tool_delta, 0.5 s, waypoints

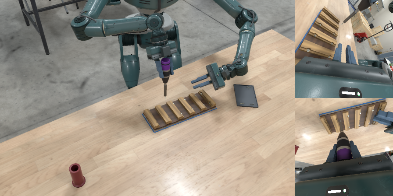R 80 743 906, 22 88 -41, 88 0 48, 36. L 216 856 968, -92 37 -13, -32 -51 80, 14. Base. Camera 949, 0 70 72, 100 -1 0

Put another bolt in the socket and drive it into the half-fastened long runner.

R508481530500498500464 L483467443535475417500 B500500500
